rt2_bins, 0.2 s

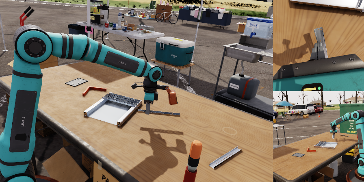R 678 -201 80, 1 0 -100, 79 61 0, 0. Base. Camera -182 -840 659, 70 59 -40, 67 -74 8

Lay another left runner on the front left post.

0 119 165 130 128 127 118 255 128 128 128
